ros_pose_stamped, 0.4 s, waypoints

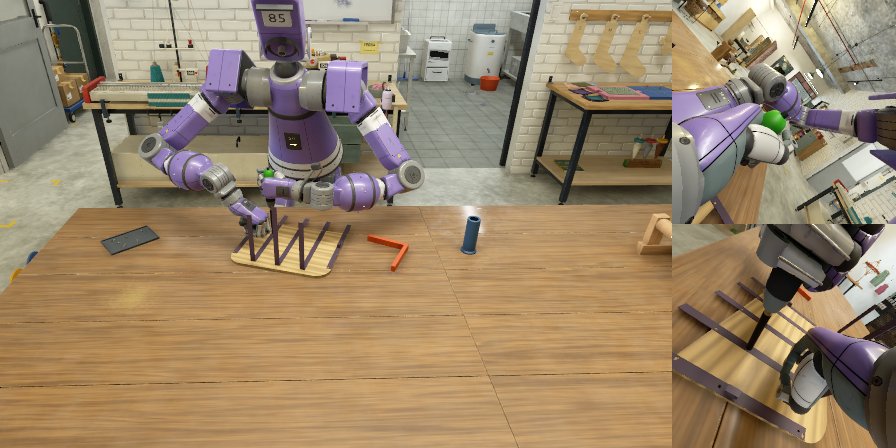R 342 -39 789, 0 0 -100, 7 100 0, 0, tips 18 40 106, 20 50 107, 7 44 64, -10 42 57. L 217 -52 947, -76 -66 -2, -65 76 -4, 0, tips 35 -64 103, 20 -38 67, 6 -37 67, -9 -34 61. Base. Camera 1486 408 1547, -85 -15 -50, -18 98 2
right_pose: {position: {x: 0.3422, y: -0.0386, z: 0.7888}, orientation: {x: 0.036, y: 0.999, z: -0.002, w: 0.002}}
right_gripper: {position: 0.0000}
right_thumb: {thumb_x: 0.0177, thumb_y: 0.0403, thumb_z: 0.1058}
right_index: {index_x: 0.0202, index_y: 0.0498, index_z: 0.1070}
right_middle: {middle_x: 0.0066, middle_y: 0.0445, middle_z: 0.0637}
right_ring: {ring_x: -0.0100, ring_y: 0.0425, ring_z: 0.0567}
left_pose: {position: {x: 0.2166, y: -0.0517, z: 0.9470}, orientation: {x: 0.238, y: -0.673, z: 0.256, w: 0.651}}
left_gripper: {position: 0.0000}
left_thumb: {thumb_x: 0.0350, thumb_y: -0.0642, thumb_z: 0.1026}
left_index: {index_x: 0.0199, index_y: -0.0380, index_z: 0.0673}
left_middle: {middle_x: 0.0056, middle_y: -0.0371, middle_z: 0.0670}
left_ring: {ring_x: -0.0095, ring_y: -0.0343, ring_z: 0.0608}
base: {forward: 0.0000, left: 0.0000, turn_left: 0.000}

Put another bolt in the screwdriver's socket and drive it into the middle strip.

right_pose: {position: {x: 0.3424, y: -0.0389, z: 0.8008}, orientation: {x: 0.036, y: 0.999, z: -0.002, w: 0.002}}
right_thumb: {thumb_x: 0.0179, thumb_y: 0.0438, thumb_z: 0.1040}
right_index: {index_x: 0.0197, index_y: 0.0465, index_z: 0.1047}
right_middle: {middle_x: 0.0066, middle_y: 0.0445, middle_z: 0.0636}
right_ring: {ring_x: -0.0100, ring_y: 0.0425, ring_z: 0.0573}
left_pose: {position: {x: 0.2172, y: -0.0509, z: 0.9816}, orientation: {x: 0.238, y: -0.670, z: 0.257, w: 0.655}}
left_thumb: {thumb_x: 0.0343, thumb_y: -0.0657, thumb_z: 0.1017}
left_index: {index_x: 0.0219, index_y: -0.0470, index_z: 0.0573}
left_middle: {middle_x: 0.0050, middle_y: -0.0441, middle_z: 0.0600}
left_ring: {ring_x: -0.0103, ring_y: -0.0435, ring_z: 0.0530}
base: {forward: -0.0001, left: 0.0002, turn_left: 0.000}
